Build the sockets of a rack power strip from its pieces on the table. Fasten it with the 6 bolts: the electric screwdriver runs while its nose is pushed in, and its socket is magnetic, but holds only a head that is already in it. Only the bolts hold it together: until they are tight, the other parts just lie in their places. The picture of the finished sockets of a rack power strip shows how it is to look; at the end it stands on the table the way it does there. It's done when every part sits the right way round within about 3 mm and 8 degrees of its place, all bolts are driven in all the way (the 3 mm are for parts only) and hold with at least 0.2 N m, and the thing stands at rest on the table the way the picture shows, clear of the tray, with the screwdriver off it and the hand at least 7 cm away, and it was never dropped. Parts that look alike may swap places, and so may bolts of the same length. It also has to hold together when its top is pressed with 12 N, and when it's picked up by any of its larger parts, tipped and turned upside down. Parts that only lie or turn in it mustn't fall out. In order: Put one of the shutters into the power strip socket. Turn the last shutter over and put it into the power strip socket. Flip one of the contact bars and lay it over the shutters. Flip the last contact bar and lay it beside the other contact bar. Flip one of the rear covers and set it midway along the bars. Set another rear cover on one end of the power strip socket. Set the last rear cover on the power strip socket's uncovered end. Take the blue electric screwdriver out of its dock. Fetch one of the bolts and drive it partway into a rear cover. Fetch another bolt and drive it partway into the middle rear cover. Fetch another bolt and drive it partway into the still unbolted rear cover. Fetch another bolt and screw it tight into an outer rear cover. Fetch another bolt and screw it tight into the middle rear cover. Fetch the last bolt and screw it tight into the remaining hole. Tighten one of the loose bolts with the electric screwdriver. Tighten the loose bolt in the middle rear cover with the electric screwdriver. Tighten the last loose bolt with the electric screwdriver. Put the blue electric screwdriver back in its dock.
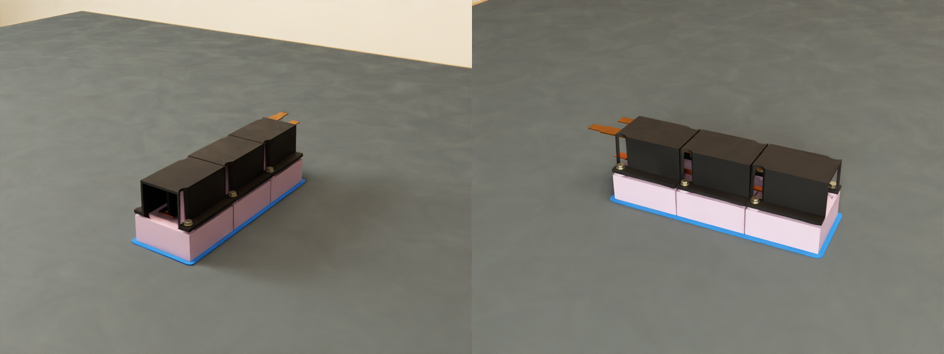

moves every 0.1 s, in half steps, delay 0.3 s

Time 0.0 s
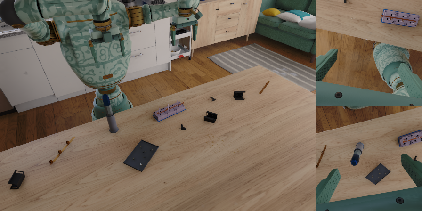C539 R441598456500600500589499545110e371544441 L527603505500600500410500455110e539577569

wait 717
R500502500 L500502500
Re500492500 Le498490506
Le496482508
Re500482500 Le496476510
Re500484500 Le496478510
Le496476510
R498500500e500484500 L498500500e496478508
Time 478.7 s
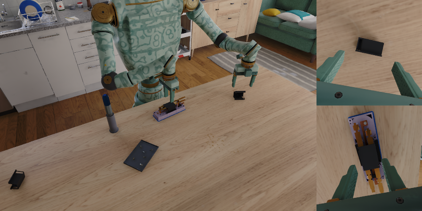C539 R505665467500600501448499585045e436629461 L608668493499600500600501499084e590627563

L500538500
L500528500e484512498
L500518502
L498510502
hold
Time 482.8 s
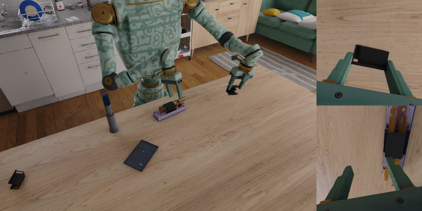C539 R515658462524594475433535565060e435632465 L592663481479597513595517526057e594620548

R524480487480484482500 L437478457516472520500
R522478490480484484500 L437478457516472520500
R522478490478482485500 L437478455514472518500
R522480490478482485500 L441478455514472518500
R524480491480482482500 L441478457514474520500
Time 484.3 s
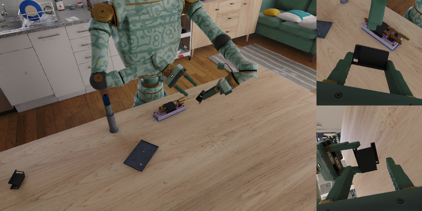C539 R533642454574551456443582500060e425623454 L546648447424564512537527589057e578611514

hold
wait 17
R500500500500500500488
R506502496
R514506492498502500500
R524510487
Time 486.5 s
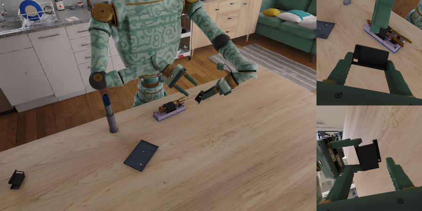C539 R534642454575550456444583498060e425623454 L545648446424564511536526590057e578610513

R530516483
R528516481498502500500
R522514486
R516510492
R510506494
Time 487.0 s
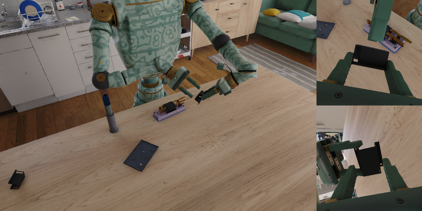C539 R538645451574550455444583498048e429623454 L545648446424564511536526590057e578610513

R506502498
hold
R500500500
R498500500500500500460
R498500500500500500460
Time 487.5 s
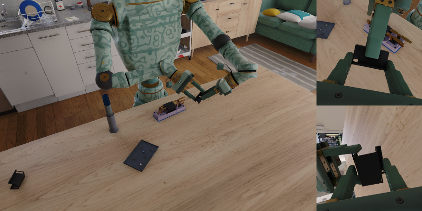C539 R542647449574549454444583498048e432623454 L545648446424564511536526590057e578610513

R500498502500500500460
R500500502500500500490
R500500502500500498490
R498500500500500500490
R498498500
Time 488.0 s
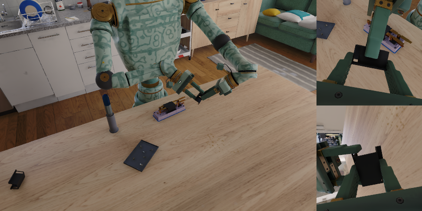C539 R543647448574549454444583498037e432623454 L545648446424564512536526590057e578610513

hold
hold
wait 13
L500498502500500500518
hold
hold
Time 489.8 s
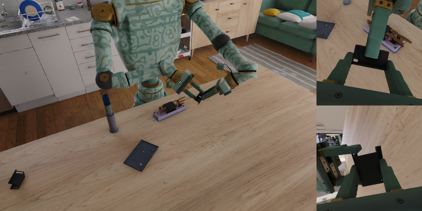C539 R542647448574549454444583498037e432623454 L545648446424564511536526590057e578610513

L500500500
R494496506 L500498500
R478486516502500500500 L504494500
R463482523506504502500 L508490500
R452492519514512510500 L512486500
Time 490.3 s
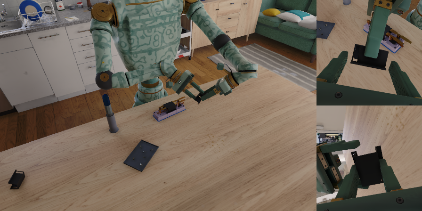C539 R542647449574549454444583498037e432623454 L546648446424564511536526590075e578610513

R450504513520518516500 L514484500
R454512509524520517500 L518484500
R456518507524520519500e500508508 L518484498
R456516505524520519500 L518484498
R456516505524520519500 L518484498
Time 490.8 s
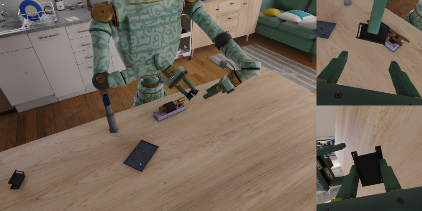C539 R531646453565560454438577513037e427625456 L549645446424564511536526590075e579609513

R458516507524520517500 L518484500
R458516509524520517500 L516486500
R456516509526522519500 L512490500
R456516507526522519500 L506492498
R454516509524520519500
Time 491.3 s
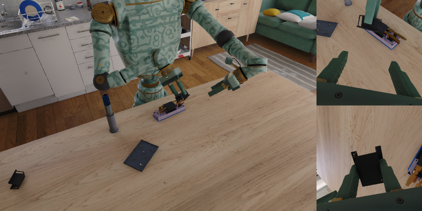C539 R520651454546579460432560541037e427628459 L554641445424564511536526590075e581605511

R454514509524520519500 L500498500
R456514509524520519500
R456516509526520519500
R456514509526522519500
R454512509524522519500
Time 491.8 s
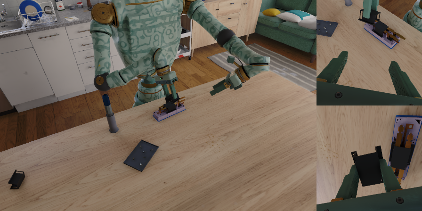C539 R508655456525593473433536565037e427630461 L555640445424564512536526590075e581603511

R454514511524520517500
R458522511524518517500
R466536507520516514500
R478544504512510510500e488518520
R490540502
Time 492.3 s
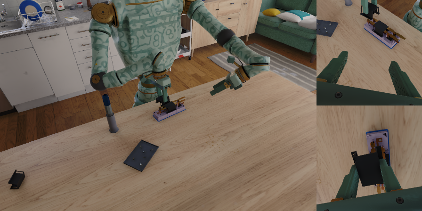C539 R496659459506600493444509582037e424626457 L555640445424564511536526590075e581603511

R498526502
R500510502500500500500
hold
hold
hold
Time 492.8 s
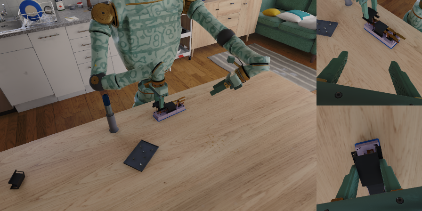C539 R492669459499600500448499586037e422629461 L555640445424564511536526590075e581603511

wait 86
R500504502
R500510502
R500510500
hold
hold
R500500502
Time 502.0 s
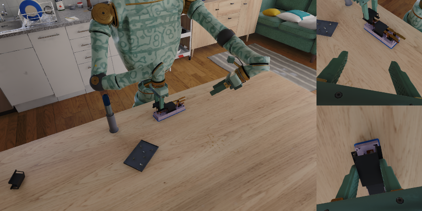C539 R492670459499600501448499586037e422630462 L555640445424564511536526590075e581603511

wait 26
R500500500
R500508502
R500516502
R500518502
R500516500
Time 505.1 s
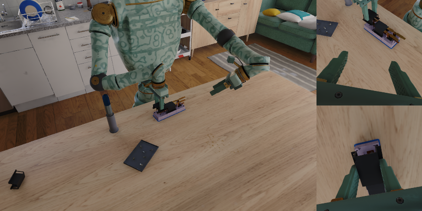C539 R492671459499600501448499586037e422630462 L555640445424564511536526590075e581603511

R500512502
R500508502
R500504502
R500502502
hold
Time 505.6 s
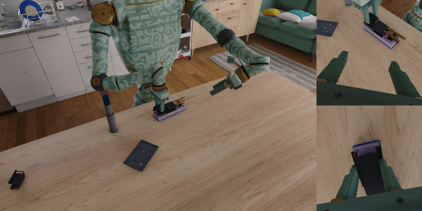C539 R493675460499600501448499586037e422632464 L555640445424564511536526590075e581603511

R500500500
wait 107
R500500502
hold
hold
hold
hold
hold
hold
hold
hold
hold
hold
hold
hold
hold
hold
hold
hold
hold
hold
hold
hold
hold
hold
hold
hold
hold
hold
hold
hold
hold
hold
hold
hold
hold
hold
hold
hold
hold
hold
hold
hold
hold
hold
hold
hold
hold
hold
hold
hold
hold
hold
hold
hold
hold
hold
hold
hold
hold
hold
hold
hold
hold
hold
R500500500
hold
hold
hold
hold
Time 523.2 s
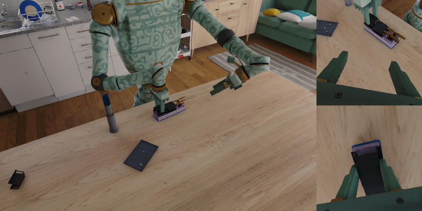C539 R493676460499600501448499586037e422632465 L555640445424564511536526590075e581603511

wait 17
R500502500
R502506500
hold
R500500502
hold
hold
hold
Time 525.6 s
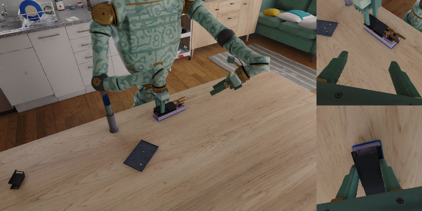C539 R493677460499600501448499586037e422633465 L555640445424564511536526590075e581603511

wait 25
R500500500
R500504500
R498506500
hold
hold
hold
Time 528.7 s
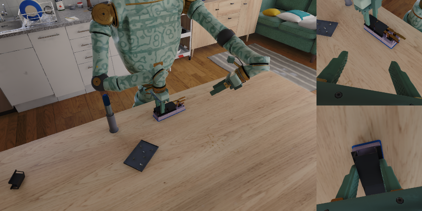C539 R493677460499600501448499586037e422633466 L555640445424564511536526590075e581603511

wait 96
R500500502500500500514
R500500502500500500508
hold
R500498500
hold
hold
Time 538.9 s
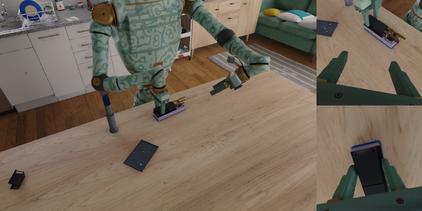C539 R493678460499600501448499586045e422633466 L555640445424564511536526590075e581603511

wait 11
R500496500
R500488500
R500474502
R500454504e504486482
R500444502
R498454502
R498470500
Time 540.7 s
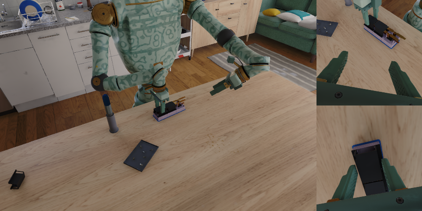C539 R493675460499600501448499586045e422632464 L555640445424564511536526590075e581603511

hold
hold
hold
R500498500
hold
